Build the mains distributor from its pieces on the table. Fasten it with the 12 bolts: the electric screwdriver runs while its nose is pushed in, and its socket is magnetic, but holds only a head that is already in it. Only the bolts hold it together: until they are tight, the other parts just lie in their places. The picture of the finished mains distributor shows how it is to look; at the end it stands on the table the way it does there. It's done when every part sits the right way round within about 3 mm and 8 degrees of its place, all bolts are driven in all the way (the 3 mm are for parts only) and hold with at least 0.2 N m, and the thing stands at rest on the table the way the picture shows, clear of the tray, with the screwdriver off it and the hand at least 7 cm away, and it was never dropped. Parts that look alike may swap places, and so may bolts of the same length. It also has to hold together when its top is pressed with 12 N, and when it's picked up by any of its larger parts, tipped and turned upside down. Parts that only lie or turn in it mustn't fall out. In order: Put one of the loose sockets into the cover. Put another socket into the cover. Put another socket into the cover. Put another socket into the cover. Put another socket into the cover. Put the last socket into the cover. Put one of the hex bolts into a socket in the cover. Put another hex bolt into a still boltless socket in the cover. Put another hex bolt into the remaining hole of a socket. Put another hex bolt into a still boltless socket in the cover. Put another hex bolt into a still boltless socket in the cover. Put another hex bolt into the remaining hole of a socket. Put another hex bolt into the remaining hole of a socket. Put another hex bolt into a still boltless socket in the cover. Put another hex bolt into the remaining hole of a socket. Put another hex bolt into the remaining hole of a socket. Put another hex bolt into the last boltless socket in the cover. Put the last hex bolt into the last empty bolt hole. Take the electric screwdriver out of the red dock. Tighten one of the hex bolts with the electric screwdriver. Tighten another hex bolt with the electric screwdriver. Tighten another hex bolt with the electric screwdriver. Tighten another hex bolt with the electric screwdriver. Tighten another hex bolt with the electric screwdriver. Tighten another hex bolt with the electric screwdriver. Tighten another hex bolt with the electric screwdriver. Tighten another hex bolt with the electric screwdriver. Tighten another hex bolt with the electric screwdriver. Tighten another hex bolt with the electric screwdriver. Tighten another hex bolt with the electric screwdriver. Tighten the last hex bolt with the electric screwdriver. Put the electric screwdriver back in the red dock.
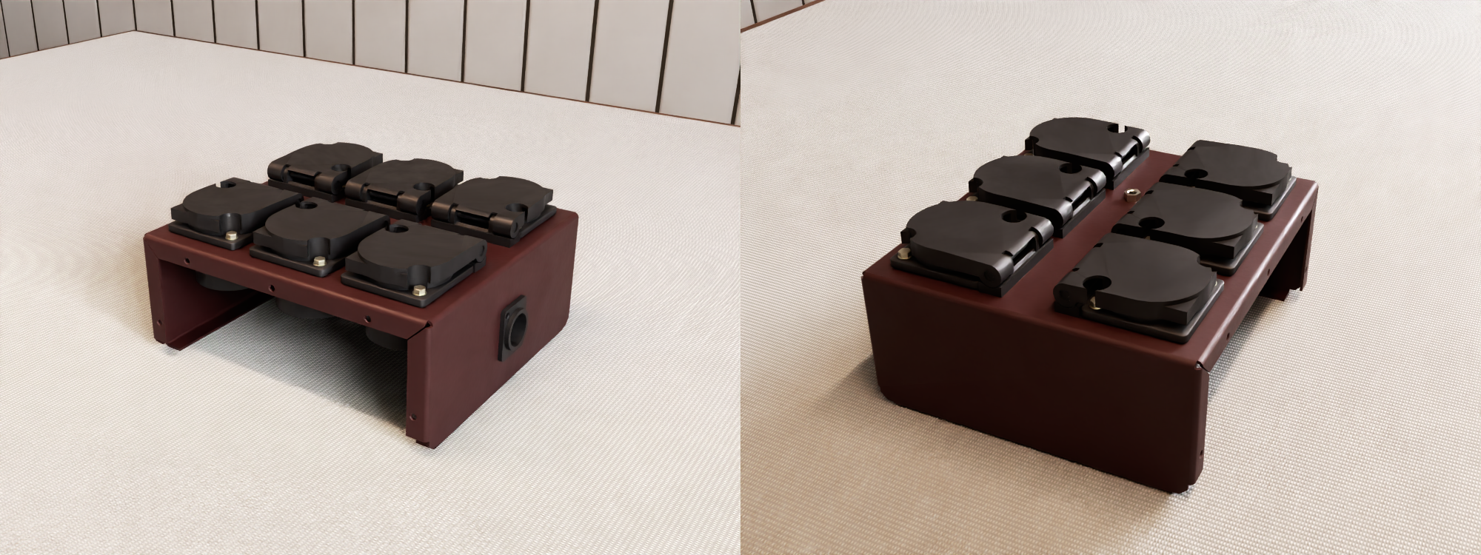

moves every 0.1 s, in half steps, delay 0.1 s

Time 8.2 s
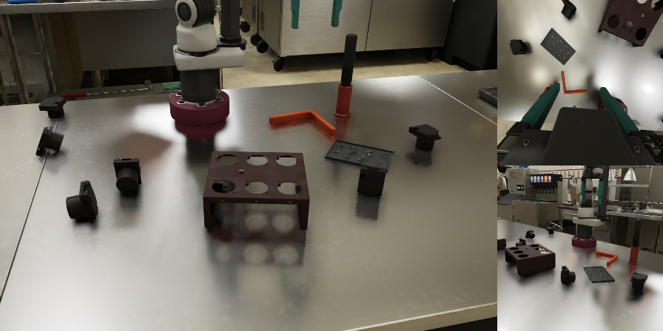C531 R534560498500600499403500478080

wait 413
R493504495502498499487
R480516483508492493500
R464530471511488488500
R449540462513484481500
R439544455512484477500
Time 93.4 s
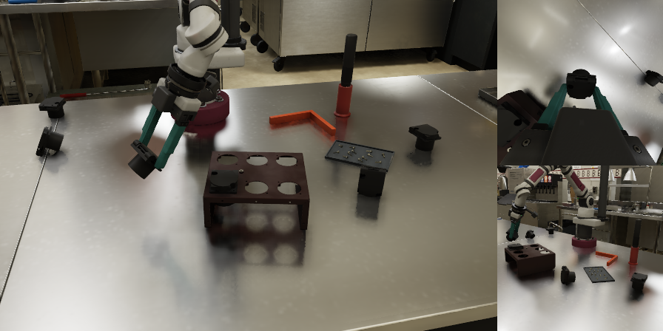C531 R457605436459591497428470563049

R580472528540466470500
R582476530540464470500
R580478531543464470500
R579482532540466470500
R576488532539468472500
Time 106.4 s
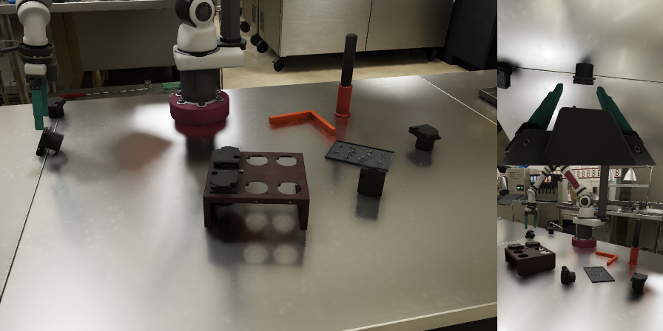C531 R378615490486599497523500403067

hold
hold
hold
R497506497
R496518493499500498500
R496524490
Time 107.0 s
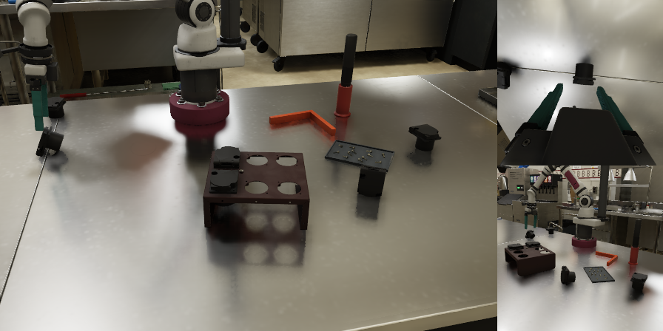C531 R377616490486599497524500403067

R496526490500500497492
R498532494
R496540498
R494536500
R496524498
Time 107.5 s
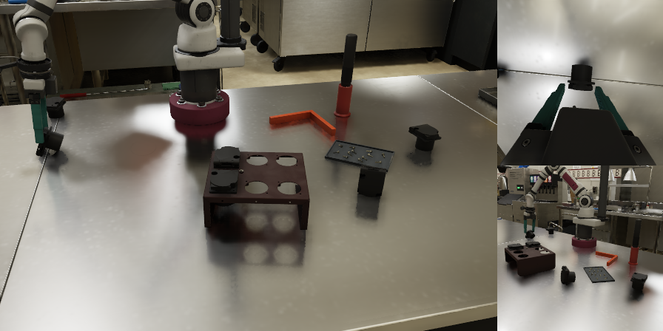C531 R376625488489599497524500403059

R499512498
R500504500
hold
R500500500500500500460
R500500500500500500460
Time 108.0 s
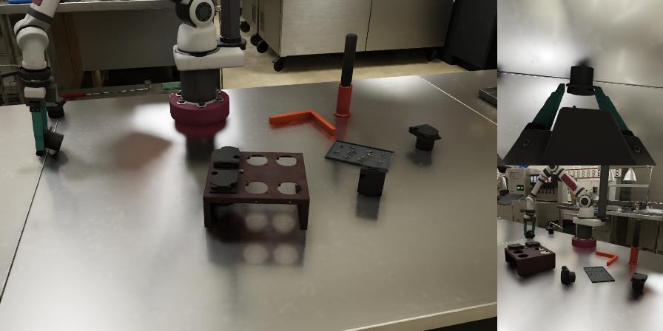C531 R376627488488599497524500403059

R500500500500500500460
R500500500500500500490
R500500500500500500490
R500500500500500500490
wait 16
R502492499
R506480498500498503500
R518472493500496503500
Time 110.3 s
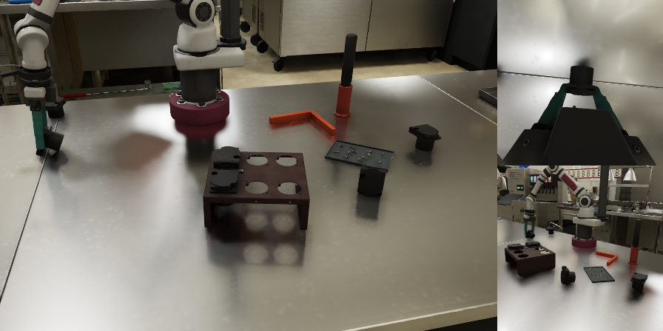C531 R376626488488599497524500403050

R535468485501492504500
R555466478502488509500
R577466473501482510500
R590470470499480511500
R597476469498478510500
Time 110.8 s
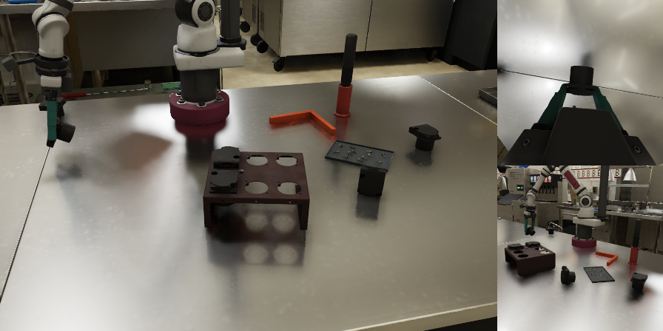C531 R393617482478598495536503407050

R600478466496476511500
R602476465495476510500
R602476465494476508500
R602476465492474507500
R603476466491472508500
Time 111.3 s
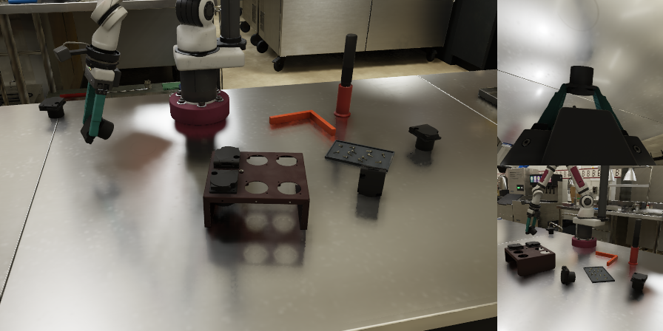C531 R419610472470594484555504417050

R603478469489472509500
R604478471488472508500
R605476472487472506500
R605474472485472507500
R604474471482472507500
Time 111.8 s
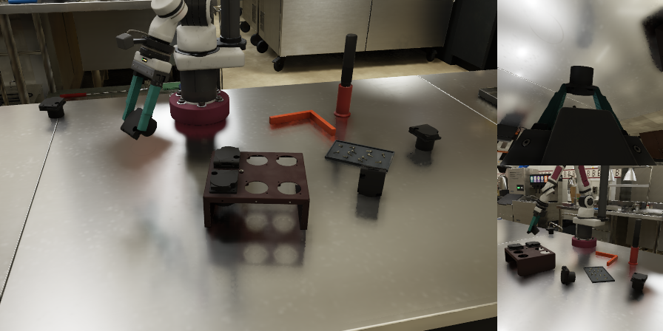C531 R447602464467588466574502433050

R604478471482470507500
R604480471482470507500
R606480469480470507500
R607480468477468507500
R609484467475466508500
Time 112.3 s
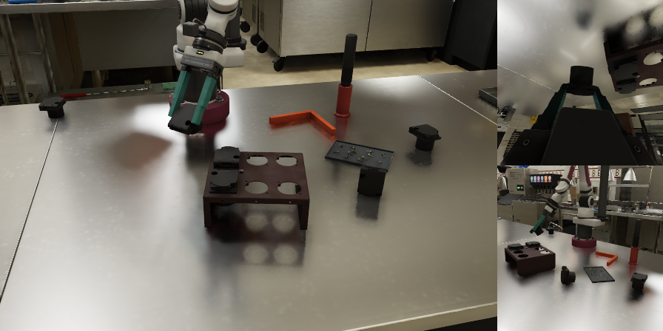C531 R475597456471577443589499454050

R612486464475468508500
R613490465474468507500
R614494467473466505500
R613500471473466505500
R605508478476468505500
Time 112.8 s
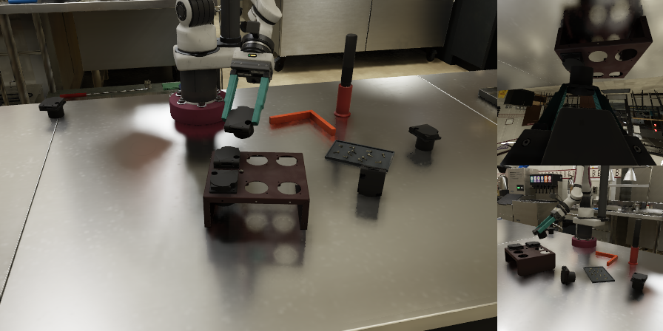C531 R501594448484561422598499479050

R588516485479474503500
R567522489484480500500
R543526492490486501500
R522528494494492500500
R509522498499496498500
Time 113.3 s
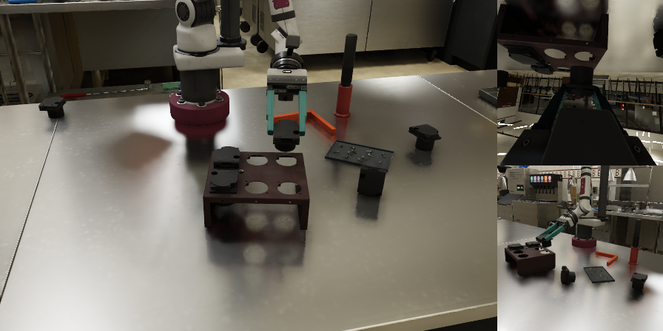C531 R519600445497549413600500497050

R503510500
hold
R500500500
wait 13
R499502498
R496508493
R495512488501500502500
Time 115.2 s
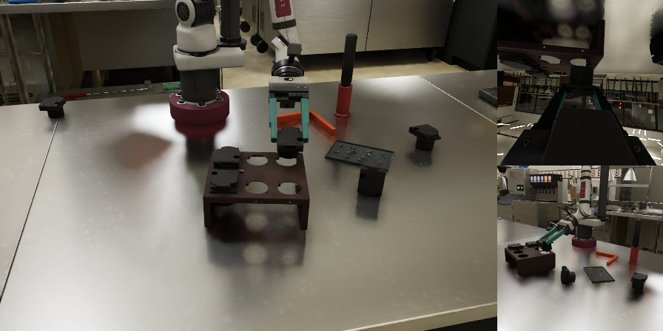C531 R520602445498549413600499498050

R495514491
R496512495
R499506496
R500502494497500500500
R502502499492500499500
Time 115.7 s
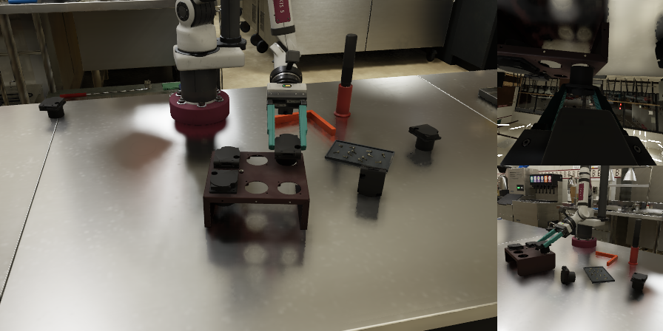C531 R519605443498549413600500498050

R501506504483500502500
R501508507480500501500
R499510508480500501500
R498514504487500501500
R498518501
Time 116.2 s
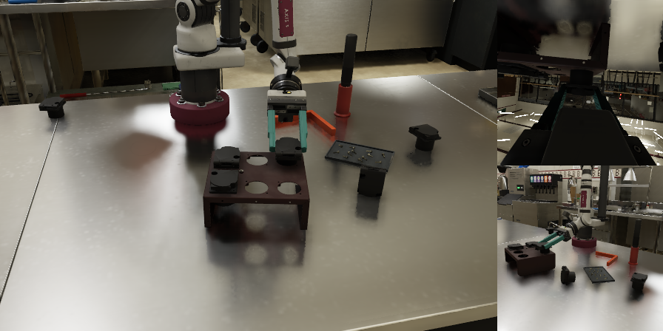C531 R519607444498535406600500498050

R498518501
R498516501
R500514500
R500512500
R498508501
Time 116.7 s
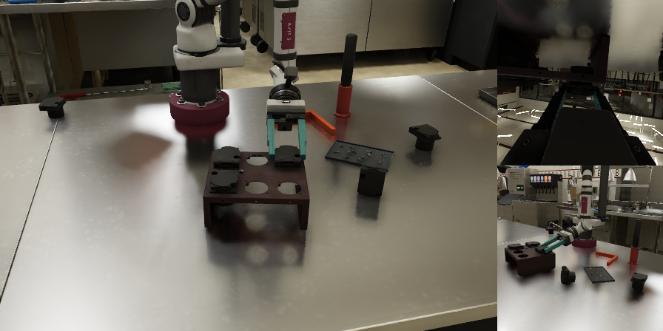C531 R519611444498535406600500498050

R498506501
R498506501
hold
hold
hold
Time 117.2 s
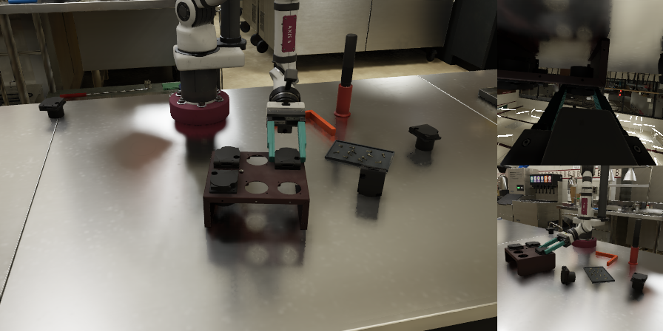C531 R519612444498534406600500498050

hold
R498504501500500500514
R498504501500500500508
hold
hold
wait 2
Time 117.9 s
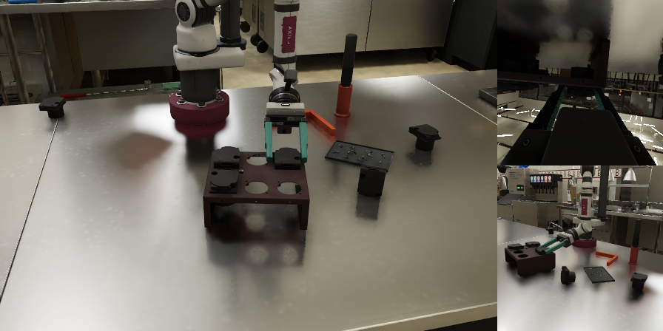C531 R519612444498534406600500498058

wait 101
R500500500
R500488503
R501472507
R496460511502504499500
R488458513499508496522
R472464519495516491500
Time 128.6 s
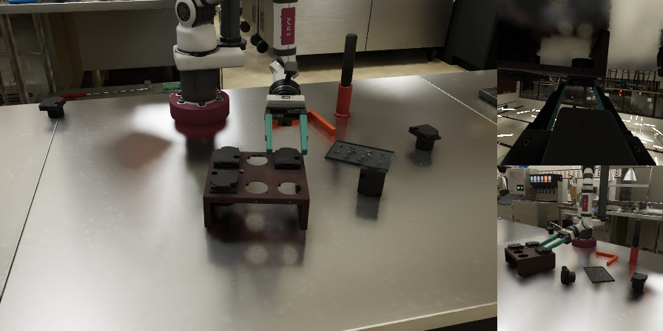C531 R518606446497535406600499496058

R456472522492528488500
R437482525488540484500
R421492528486548481500
R413496531482550479500
R410498533480554477500
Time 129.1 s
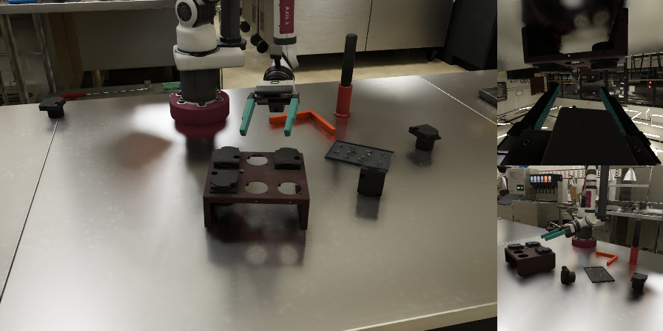C531 R501601453469527409591480463080

R411498538480554477500
R413500541482554479500
R413500541482554479500
R413500541480556477500
R413502541479556479500
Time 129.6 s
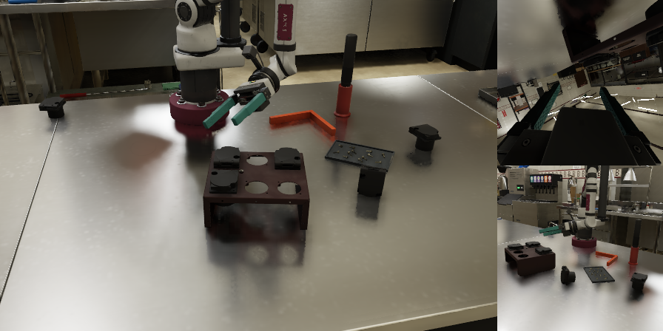C531 R480600462438523425562457435080

R415504542480556480500
R416504544480554480500
R417504545479554479500
R419506547479554479500
R420506548480556480500
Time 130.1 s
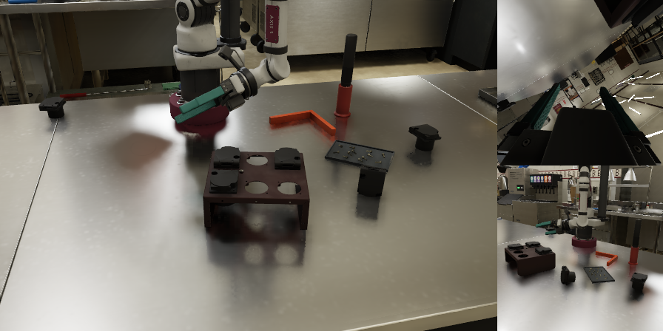C531 R455601475412528461511434426080

R423508548480556480500
R426508549479554481500
R428506549479554481500
R428506549479554481500
R431510549477554483500
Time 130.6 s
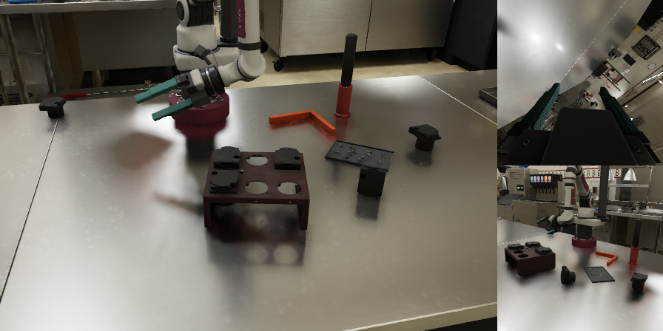C531 R437603487408540496469424443080

R436510548478554484500
R436510548478554484500
R436510548477554483500
R437512549477554483500
R438510548476552484500
